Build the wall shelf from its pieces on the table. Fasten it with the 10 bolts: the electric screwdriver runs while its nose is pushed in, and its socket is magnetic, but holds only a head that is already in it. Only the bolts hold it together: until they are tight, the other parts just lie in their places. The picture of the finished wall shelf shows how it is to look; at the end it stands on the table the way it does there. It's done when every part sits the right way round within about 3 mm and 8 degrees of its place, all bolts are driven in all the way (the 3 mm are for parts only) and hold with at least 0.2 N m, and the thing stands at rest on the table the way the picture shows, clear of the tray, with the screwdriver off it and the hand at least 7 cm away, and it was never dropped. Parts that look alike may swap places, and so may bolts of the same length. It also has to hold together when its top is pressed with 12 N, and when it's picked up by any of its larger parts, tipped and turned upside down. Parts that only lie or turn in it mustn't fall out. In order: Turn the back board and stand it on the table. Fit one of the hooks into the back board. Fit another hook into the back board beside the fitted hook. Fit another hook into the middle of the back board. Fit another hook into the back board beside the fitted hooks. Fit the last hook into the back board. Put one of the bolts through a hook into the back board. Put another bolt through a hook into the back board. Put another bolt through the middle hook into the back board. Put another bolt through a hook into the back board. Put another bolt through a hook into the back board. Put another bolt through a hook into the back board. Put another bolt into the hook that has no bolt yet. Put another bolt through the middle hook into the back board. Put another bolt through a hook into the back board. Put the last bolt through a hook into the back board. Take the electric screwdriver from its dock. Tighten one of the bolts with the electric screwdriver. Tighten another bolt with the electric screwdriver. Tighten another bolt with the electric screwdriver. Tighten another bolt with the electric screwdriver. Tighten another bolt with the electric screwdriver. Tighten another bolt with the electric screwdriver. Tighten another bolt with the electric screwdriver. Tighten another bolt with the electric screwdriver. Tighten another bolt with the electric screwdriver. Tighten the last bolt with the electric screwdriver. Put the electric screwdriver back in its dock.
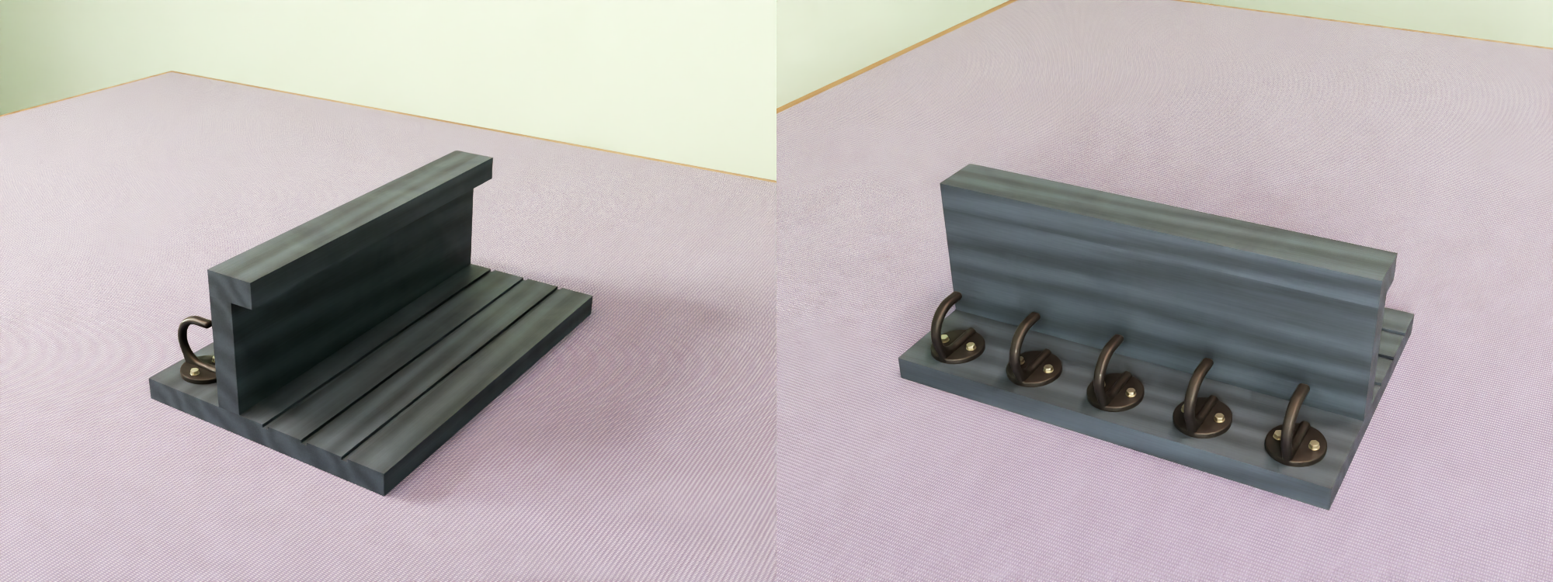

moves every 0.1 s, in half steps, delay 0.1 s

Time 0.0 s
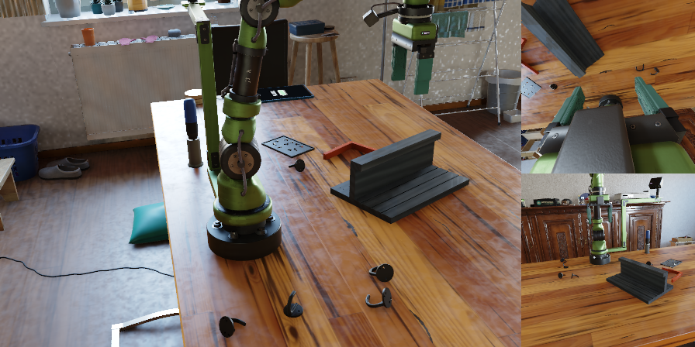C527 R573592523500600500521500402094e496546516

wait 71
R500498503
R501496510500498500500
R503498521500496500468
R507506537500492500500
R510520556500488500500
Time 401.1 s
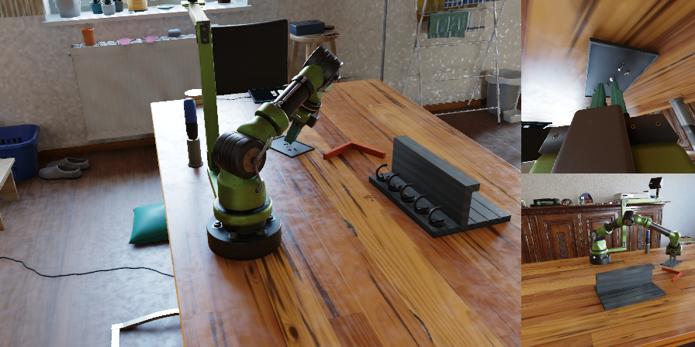C527 R514672650458588521455500410013e532591566

R485508511
R493510504
R500510500
R500508500
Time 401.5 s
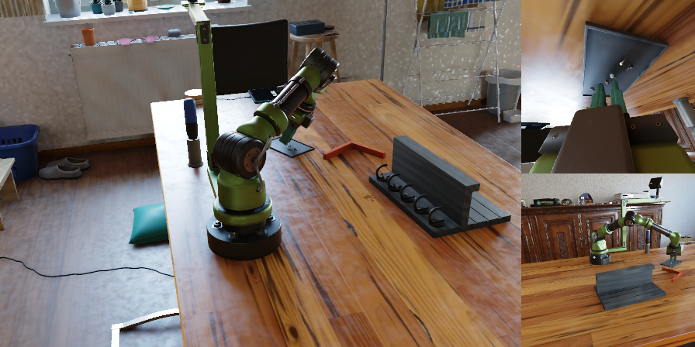C527 R511674652458589521455500411013e531592568

hold
R500502500
R500500500500500500487
hold
hold
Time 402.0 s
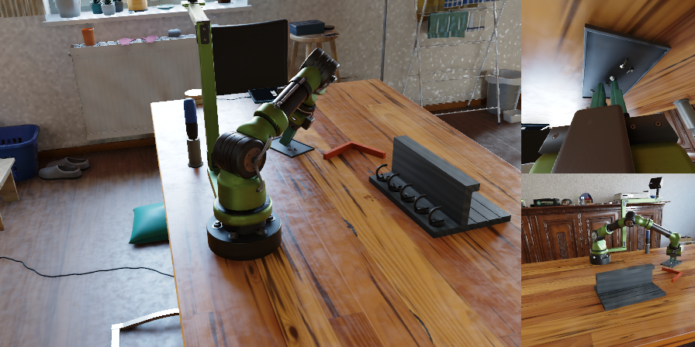C527 R512675652458588521455500411013e531592568

hold
hold
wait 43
R500496500
R500490500
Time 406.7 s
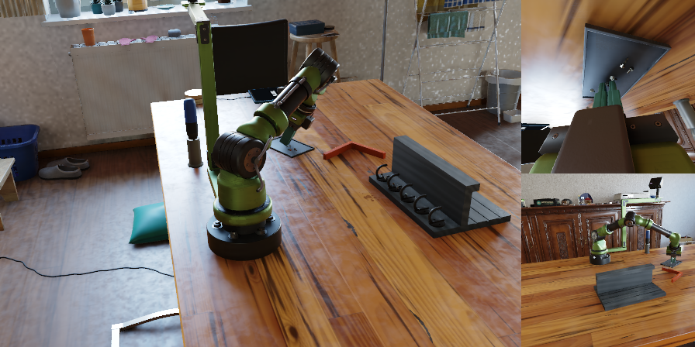C527 R512674652458589521455500411006e531592568

R506478495500502500500e506490489
R515464487500506500500
R530452473499512499500
R547446460497516497500
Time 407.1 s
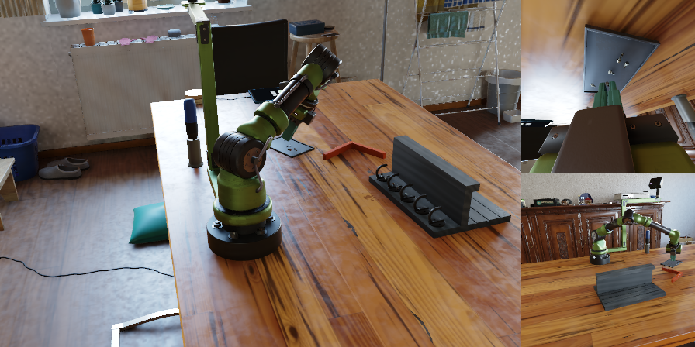C527 R514669650459589522453500412006e532590566

R562446446497518497500
R568452438497520500500
R571460432497522500500
R574464433497524497500
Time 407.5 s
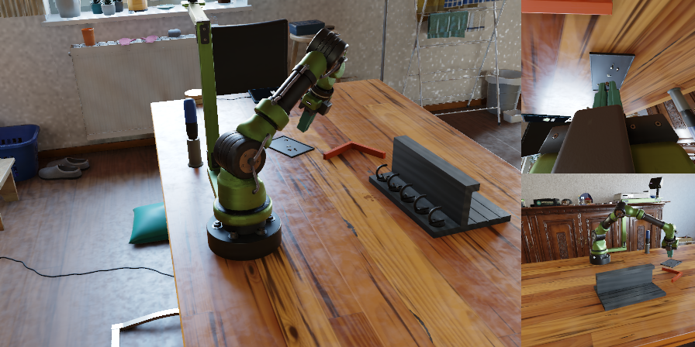C527 R527658638464589527440500420006e533578553

R578466434497522497500e506466435
R577468435499522499500
R575470434500522500500
R575472434500522500500
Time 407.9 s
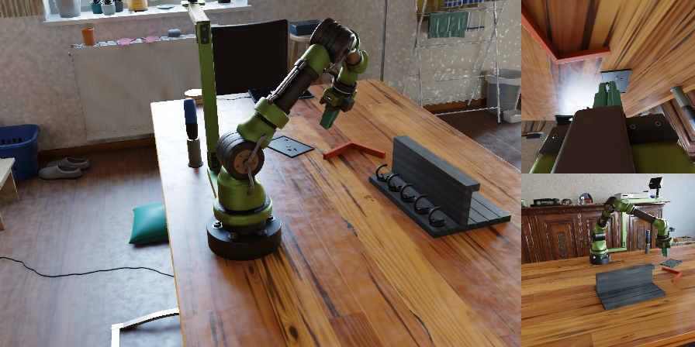C527 R543651624471590532427500431006e535570539

R578474431499522501500
R578474428499524501500
R580474430500524500500
R579478433501522499500e502494455
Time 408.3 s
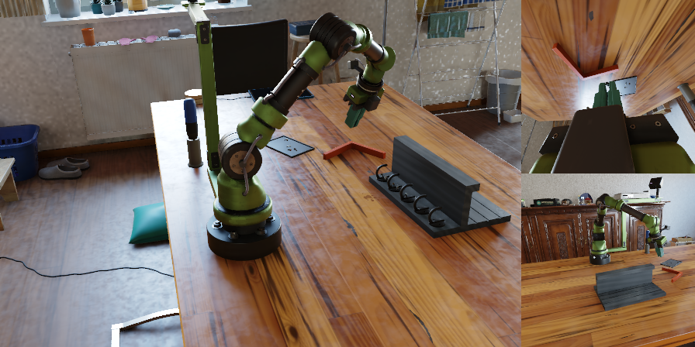C527 R559645609476590536417500445006e534565528

R579482436501522499500
R577486435501522501500
R577488435501522501500
R574496435501522501500
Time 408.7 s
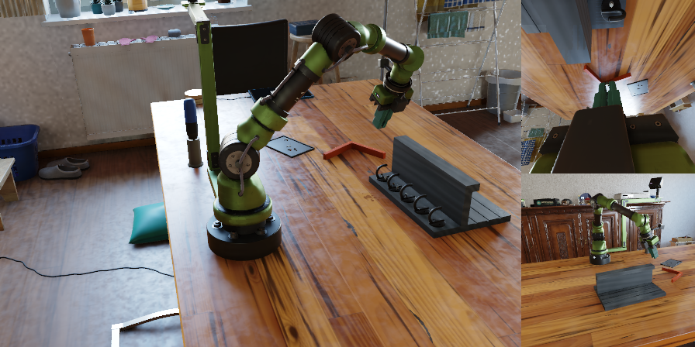C527 R576641595482590541409500459006e534564520

R565506443503520500500
R549516455501514501500
R531520472501508501500
R516522485
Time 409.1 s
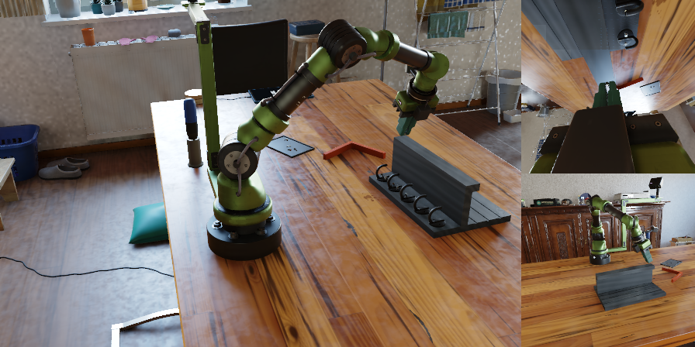C527 R588643584486589544404500471006e537566515

R504516496501502499500
R500508500
hold
hold
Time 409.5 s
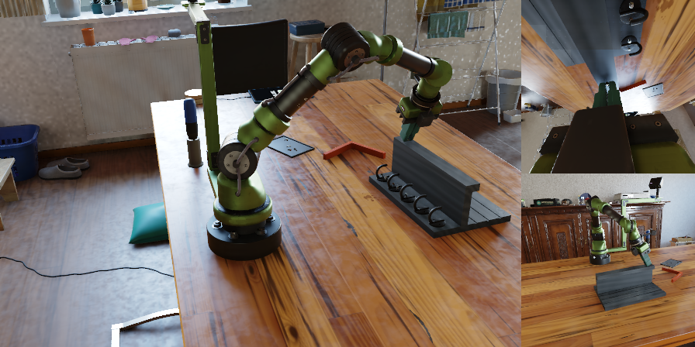C527 R590645583487589545404500472006e538568513

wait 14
R500500500500500500514
R500500500500500500507
hold
hold
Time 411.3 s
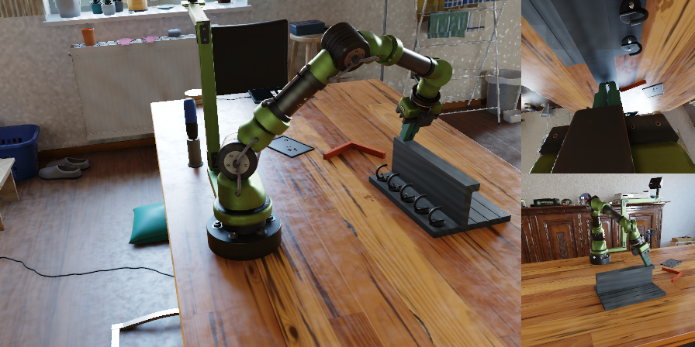C527 R590645583487589545404500472006e538568514

hold
R500498497501500501500
R500492494506500503500
R502488485518500505500
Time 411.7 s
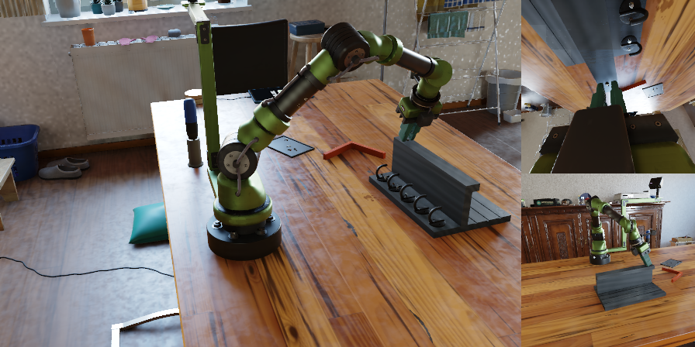C527 R590645582487588545404500472013e538568513

R504486475529498508500e513518440
R506486465538498512500
R506486462543498515500
R507490466541498512500
